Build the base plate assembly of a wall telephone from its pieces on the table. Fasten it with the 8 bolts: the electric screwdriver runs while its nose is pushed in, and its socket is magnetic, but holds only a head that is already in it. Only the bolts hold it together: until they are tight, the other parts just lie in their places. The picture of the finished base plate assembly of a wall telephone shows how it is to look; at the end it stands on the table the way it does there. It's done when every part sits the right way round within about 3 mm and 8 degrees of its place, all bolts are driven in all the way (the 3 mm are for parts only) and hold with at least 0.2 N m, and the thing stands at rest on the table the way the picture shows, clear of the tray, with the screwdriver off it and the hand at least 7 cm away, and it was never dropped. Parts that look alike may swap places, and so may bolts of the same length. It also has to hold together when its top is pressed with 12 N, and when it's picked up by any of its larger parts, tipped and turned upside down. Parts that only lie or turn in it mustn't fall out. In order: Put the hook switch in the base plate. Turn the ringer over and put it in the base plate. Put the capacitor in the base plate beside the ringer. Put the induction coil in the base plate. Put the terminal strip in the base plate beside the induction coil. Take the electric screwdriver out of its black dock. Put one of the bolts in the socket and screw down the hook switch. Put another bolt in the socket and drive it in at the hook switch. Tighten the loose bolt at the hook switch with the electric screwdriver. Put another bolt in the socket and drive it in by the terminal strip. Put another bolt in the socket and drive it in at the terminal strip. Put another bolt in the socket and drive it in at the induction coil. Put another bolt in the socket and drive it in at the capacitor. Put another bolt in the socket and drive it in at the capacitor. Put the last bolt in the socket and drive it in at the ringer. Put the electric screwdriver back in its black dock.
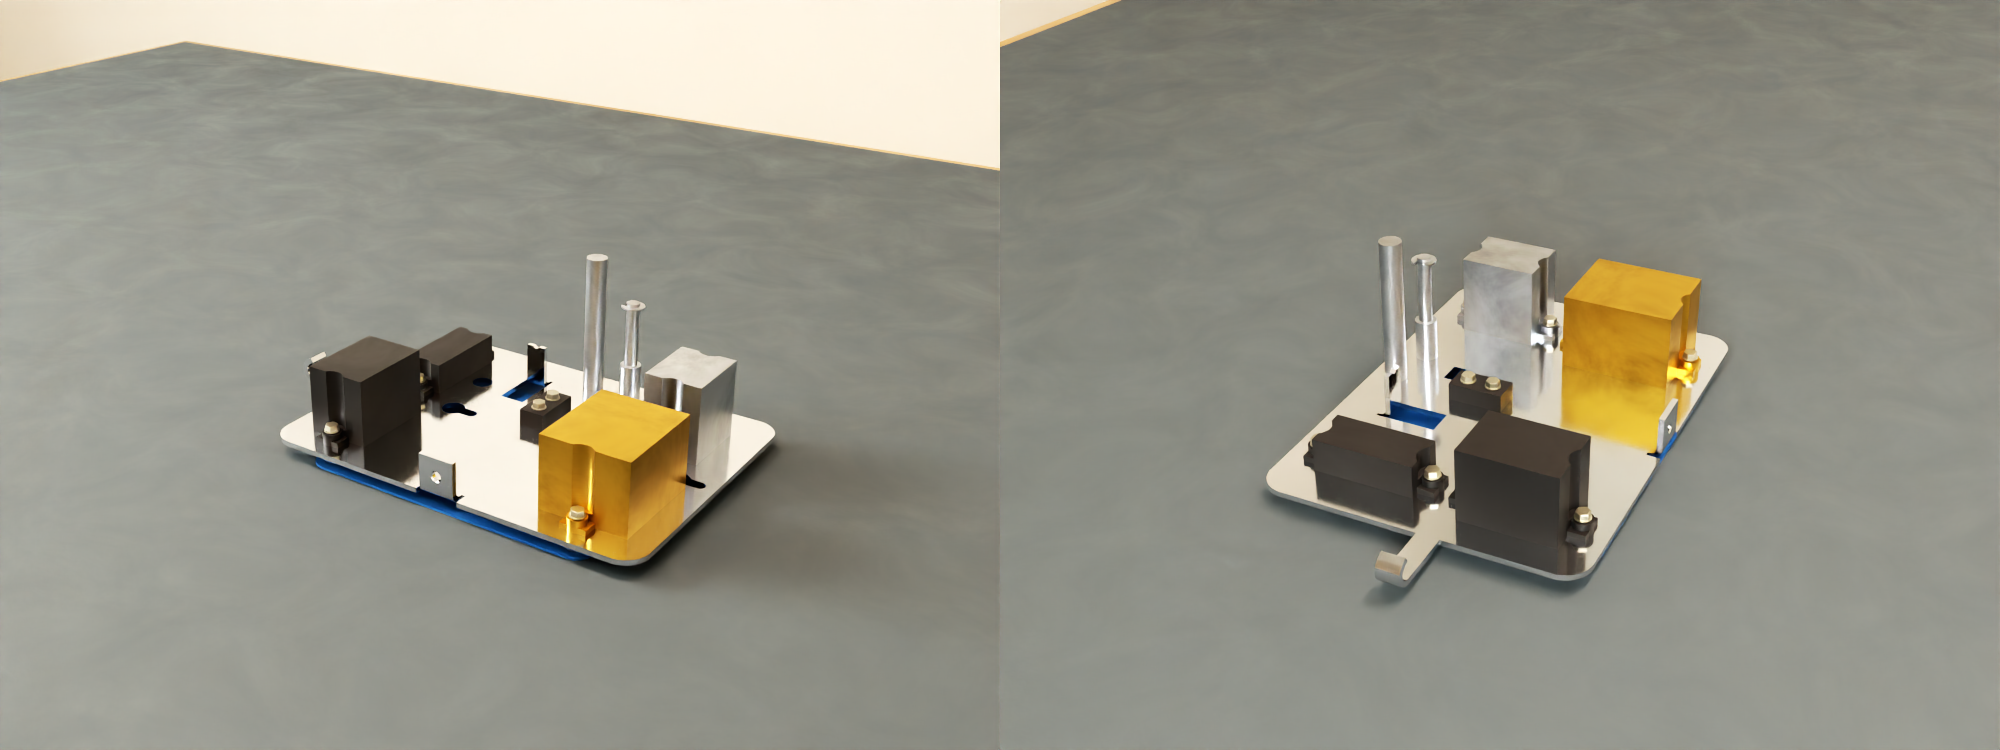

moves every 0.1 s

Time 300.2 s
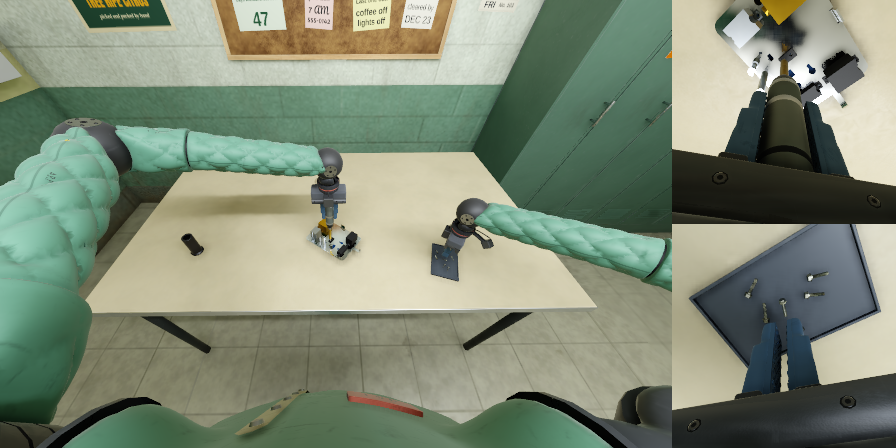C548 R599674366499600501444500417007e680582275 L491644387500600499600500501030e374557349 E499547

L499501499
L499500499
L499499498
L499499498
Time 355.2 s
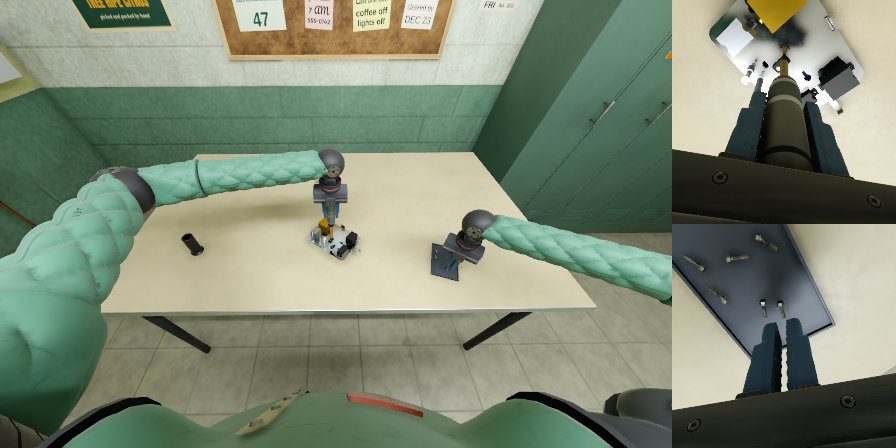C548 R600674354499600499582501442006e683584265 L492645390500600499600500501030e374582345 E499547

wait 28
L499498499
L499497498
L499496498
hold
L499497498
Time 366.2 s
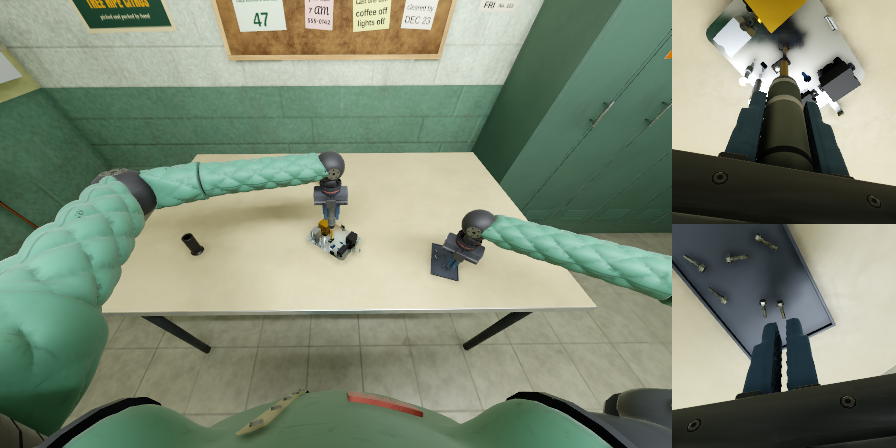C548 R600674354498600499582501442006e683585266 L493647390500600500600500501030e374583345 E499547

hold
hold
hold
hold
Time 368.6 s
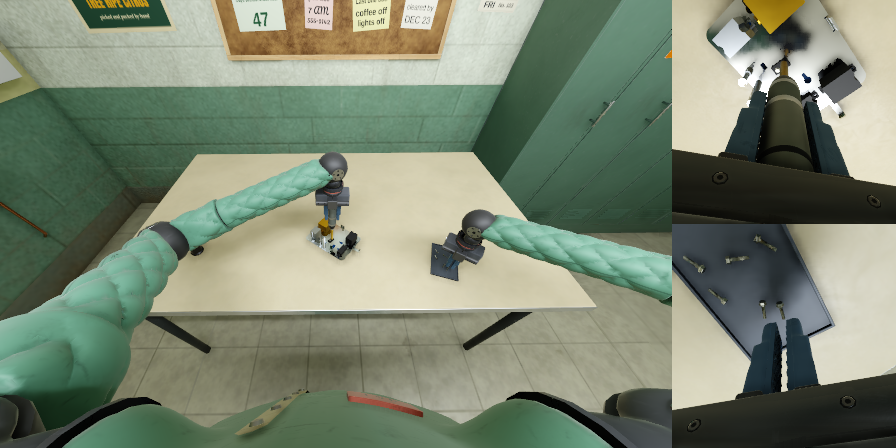C548 R600674354498600499582501442006e683584265 L493648389498600500600502501030e383616335 E499547

hold
hold
hold
hold
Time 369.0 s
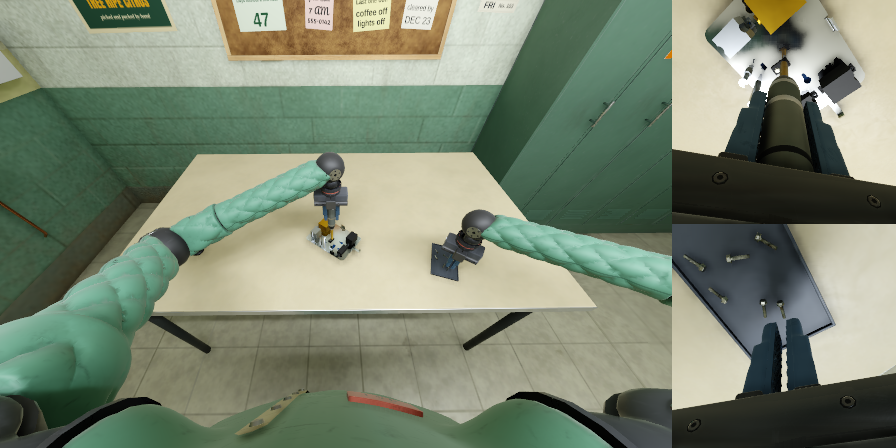C547 R600674354498600499582501442006e683585266 L493648390500600500600500501030e382620333 E499547

L499504498
hold
hold
hold
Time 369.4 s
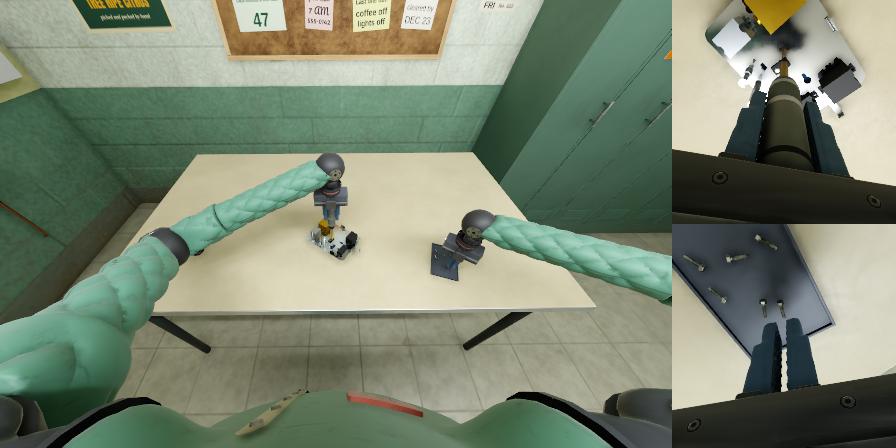C547 R600674354499600499582501442006e683585266 L493648390500600500600500501030e382620333 E499547

hold
hold
hold
hold
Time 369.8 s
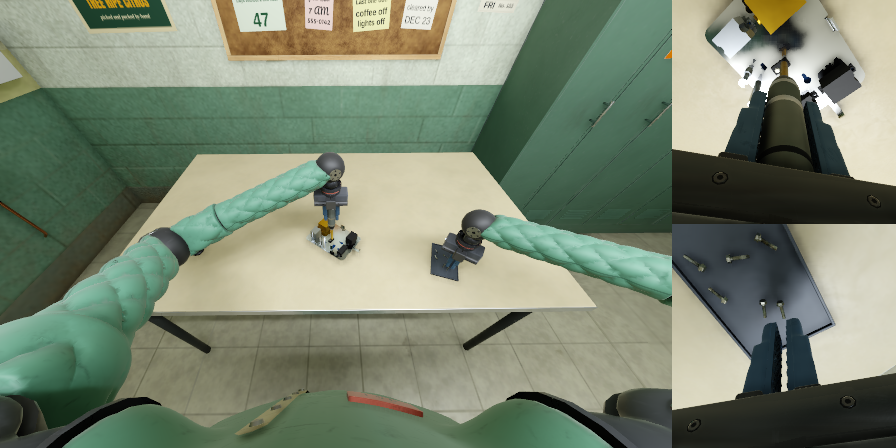C547 R600674354498600499582501442006e683585266 L492648390500600500600500501030e382620333 E499547

hold
hold
hold
hold
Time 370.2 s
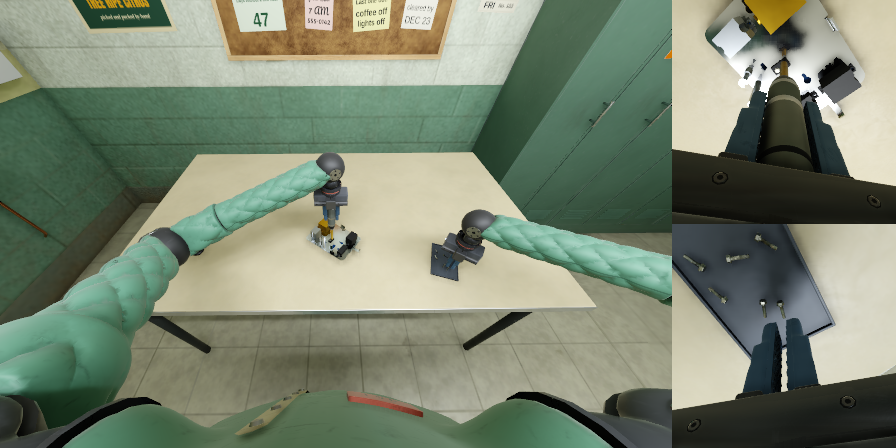C547 R600674354499600499582501442006e683585266 L493648390500600500600500501030e382620333 E499547

Le515524490
hold
hold
hold
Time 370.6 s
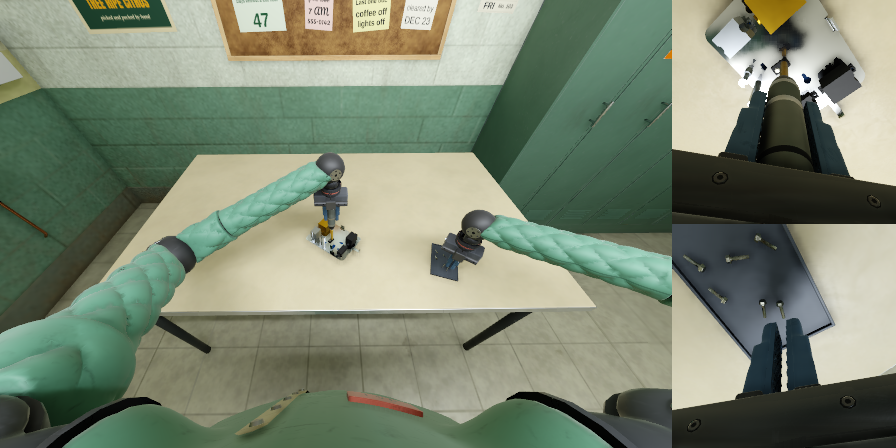C547 R600674354498600499582501442006e683585266 L492649390500600500600500501030e385625330 E499547

hold
hold
hold
hold
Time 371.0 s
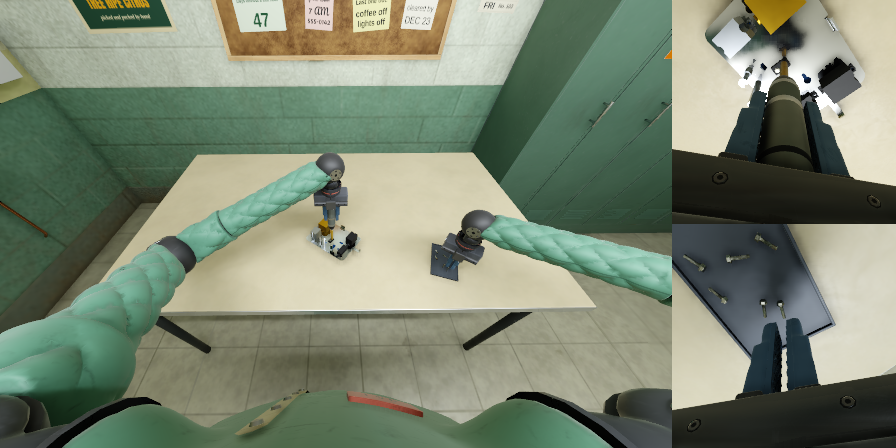C547 R600674354499600499582501442006e683585266 L493648390500600500600500501030e385625330 E499547

hold
L499503498e502499502
L499502498e499494504
L499500498e498490506
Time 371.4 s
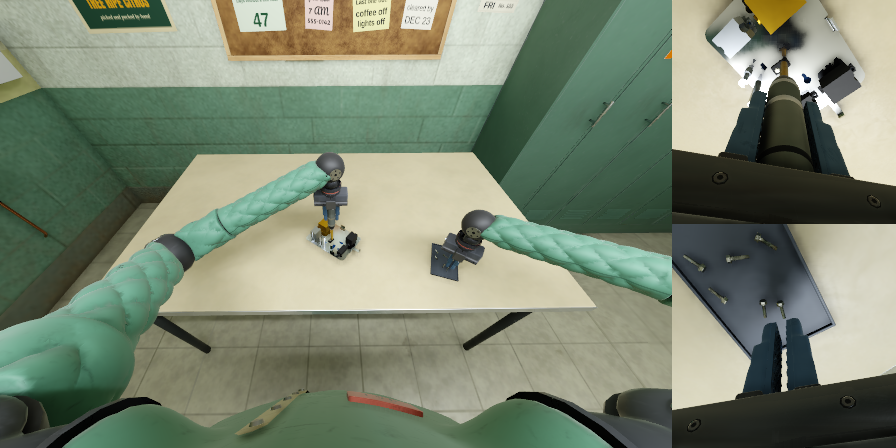C548 R600674354499600499582501442006e683585266 L492648390500600500600500501030e385624331 E499547

L499497498e498488508
L499494498e499487509
L499490498e499486509
L499482498e498479512
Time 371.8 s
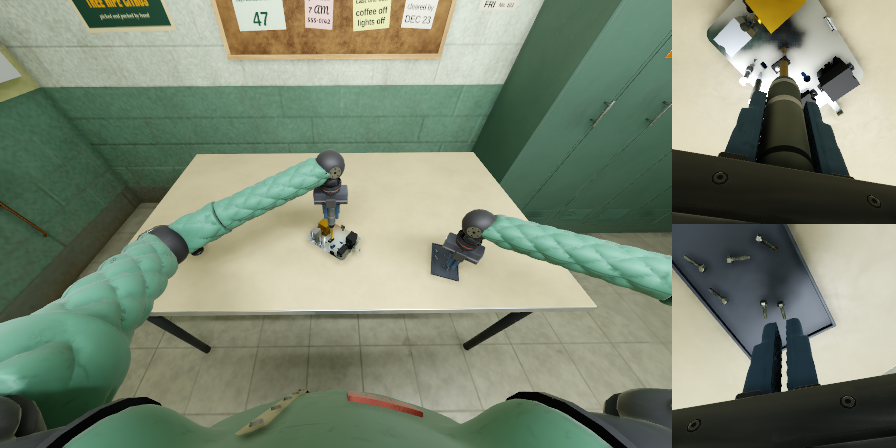C548 R600674354499600499582501442006e683584265 L493645389500600500600500501030e382618333 E499547

L500473497e497470515
L499475497e496471514
L497482497e496477510
L496497495
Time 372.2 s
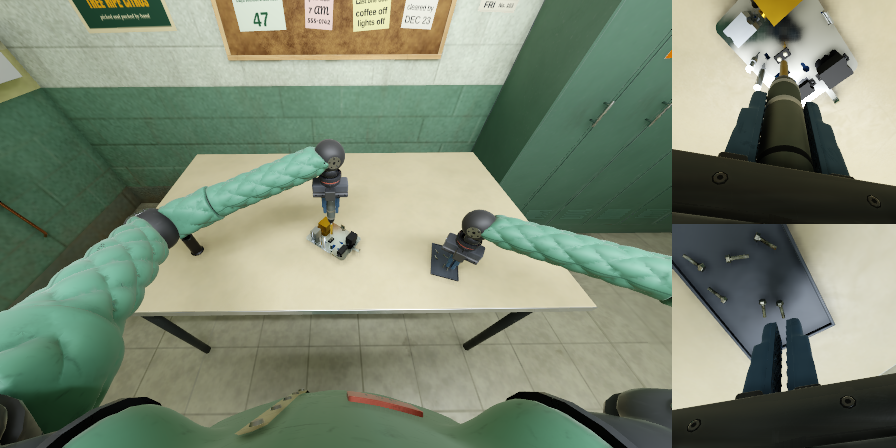C548 R600674354498600499582501442006e683584265 L492638389500600500600500501030e379607338 E499547

L495509494
L496515494
L497509496
L498503498
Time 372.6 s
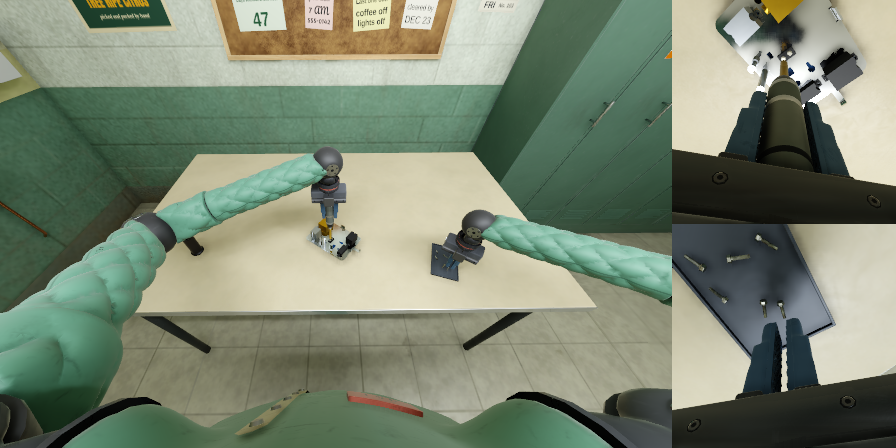C548 R600674354499600499582501442006e683584265 L491643387500600499600500501030e377609336 E499547

hold
hold
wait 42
L499498499
L498500499
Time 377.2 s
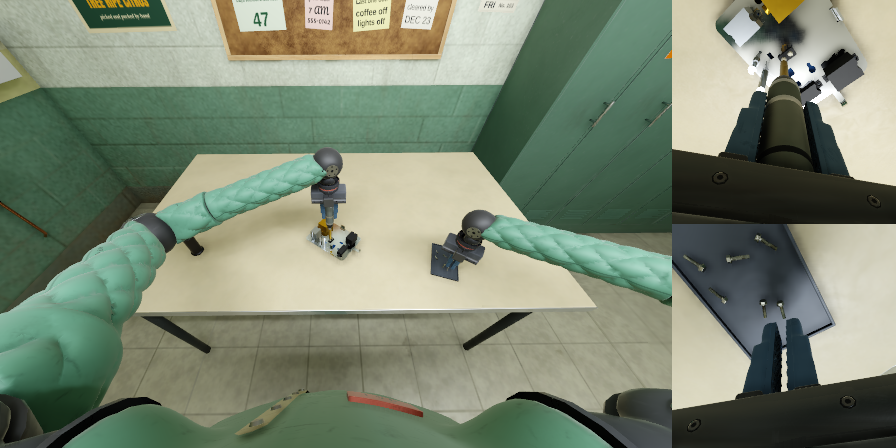C548 R600674354499600499582501442006e683584265 L491643387500600499600500501030e377609336 E499547

L498501500
L498502500
L499502500
L500503499
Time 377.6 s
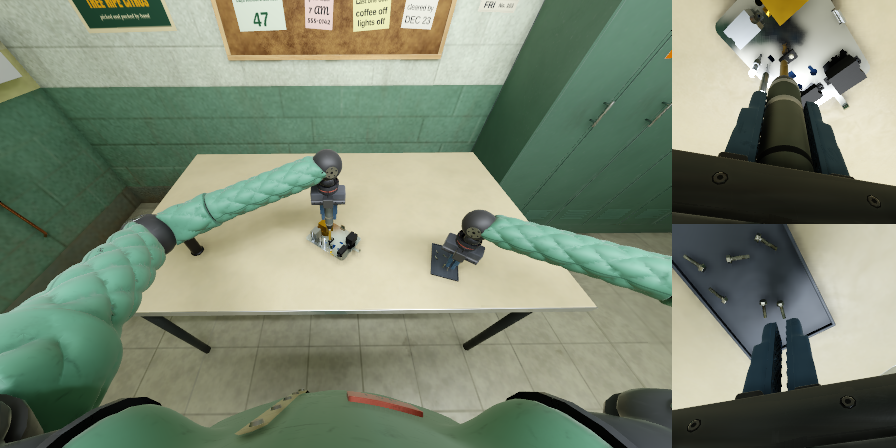C548 R600674354499600499582501442006e683584265 L491645387500600499600500501030e377610335 E499547

L500503499
L499502499e503499502
L499501499
hold
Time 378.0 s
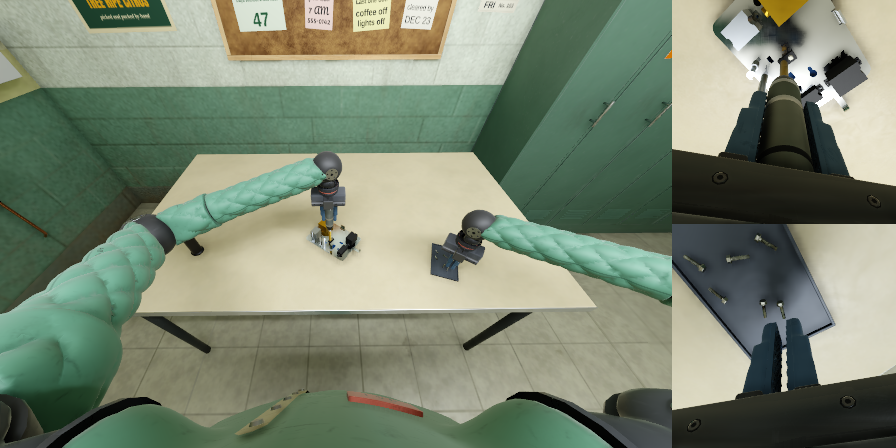C548 R600674354499600499582501442006e683584265 L491647387501600499600499501030e377610335 E499547

hold
hold
hold
hold
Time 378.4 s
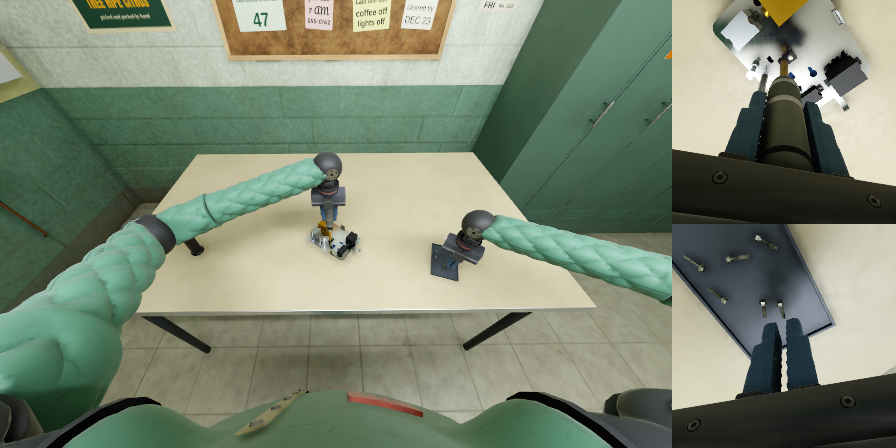C548 R600674354499600499582501442006e683585265 L491647387501600499600499501030e377610335 E499547

hold
hold
hold
hold
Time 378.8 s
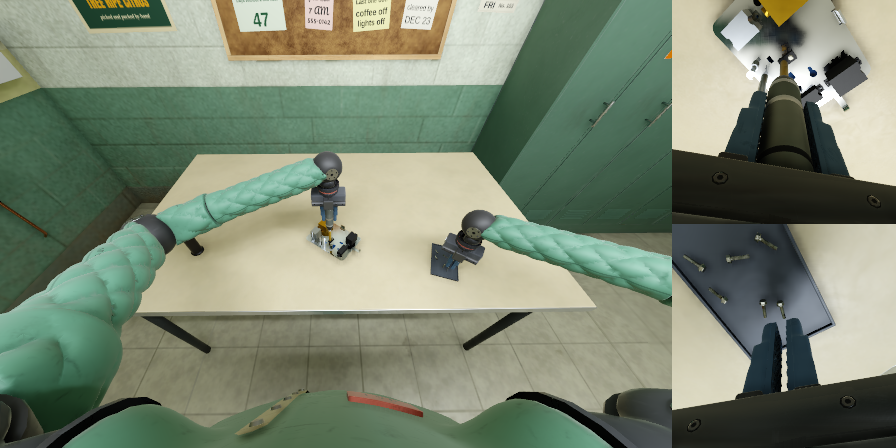C548 R600674354499600499582501442006e683585265 L491647387501600499600499501030e377610335 E499547

hold
L499501499
L499502499
L499503499
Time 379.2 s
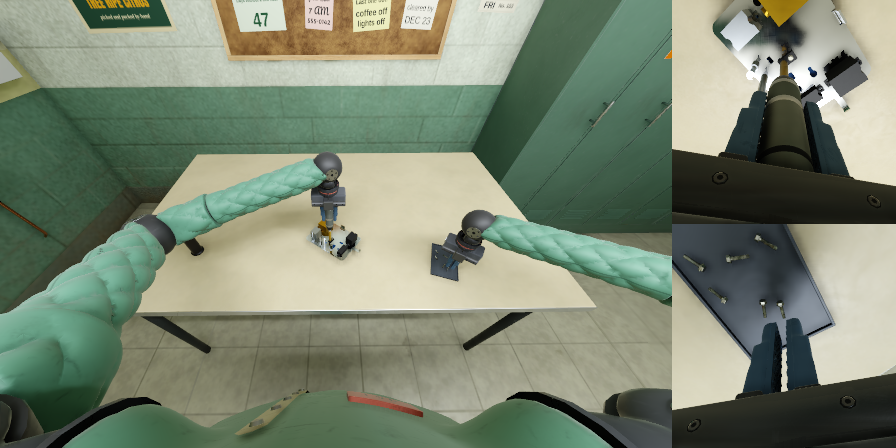C548 R600674354499600499582501442006e683585266 L491647387501600499600499501030e377610335 E499547

hold
L499502499
L499502499
L499502499
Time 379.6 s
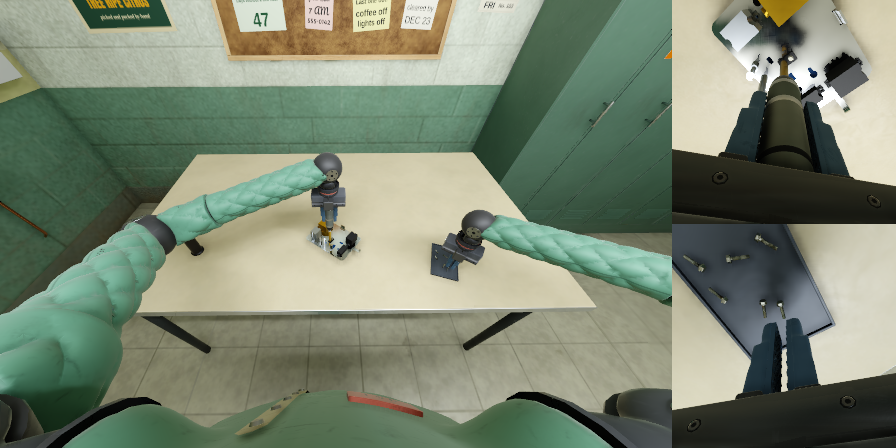C548 R600674354499600499582501442006e683585266 L491648388501600499600499501030e377610335 E499547

hold
L499502499
L499503499
hold
